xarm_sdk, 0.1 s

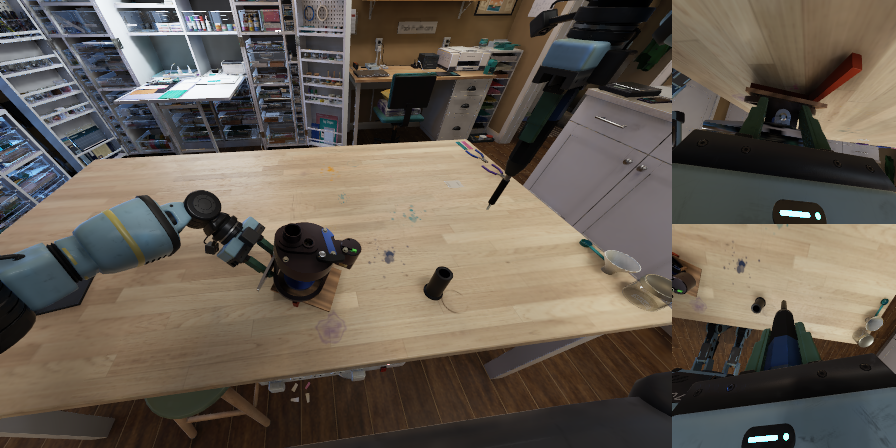R 538 -388 386, 0 0 -100, 39 -92 0, 32. L 547 112 67, -24 -64 -73, 93 -36 0, 44. Base. Head -6 45. Camera 200 -9 542, 70 -8 -71, -11 -99 0
right.set_servo_cartesian([538.4, -387.8, 385.7, -179.9, 0.0, 23.2])
right.set_gripper_position(244)
left.set_servo_cartesian([546.9, 112.2, 67.0, 179.8, 43.3, 68.8])
left.set_gripper_position(338)
base.move(0.0, 0.0, 0.0)
head.move(-6.3, 44.9)

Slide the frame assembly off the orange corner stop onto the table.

right.set_servo_cartesian([537.5, -387.7, 386.2, -179.9, 0.1, 23.2])
right.set_gripper_position(8)
left.set_servo_cartesian([545.9, 111.3, 69.9, 179.9, 42.8, 68.9])
left.set_gripper_position(261)
base.move(-0.1, 0.1, 0.0)
